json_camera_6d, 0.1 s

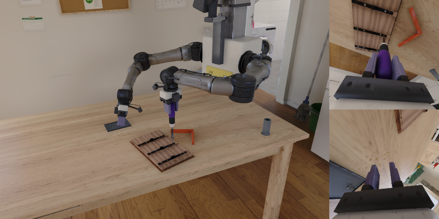R -251 84 1471, -9 97 -21, 24 -18 -95, 28. L 32 -2 1248, 4 90 44, 79 -29 53, 34. Base. Camera 763, -4 -90 -43
{"right": {"position": [-0.251, 0.084, 1.471], "rotation": [0.966, 0.137, 0.221, 0.243, -0.179, -0.953], "gripper": 0.028}, "left": {"position": [0.032, -0.002, 1.248], "rotation": [-0.605, -0.326, 0.726, 0.795, -0.294, 0.530], "gripper": 0.034}, "base": [0.000, 0.000, 0.000]}

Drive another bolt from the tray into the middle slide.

{"right": {"position": [-0.279, 0.083, 1.489], "rotation": [0.935, 0.199, 0.294, 0.306, -0.032, -0.952], "gripper": 0.028}, "left": {"position": [0.032, -0.003, 1.247], "rotation": [-0.605, -0.326, 0.726, 0.795, -0.294, 0.530], "gripper": 0.001}, "base": [0.000, 0.000, 0.000]}
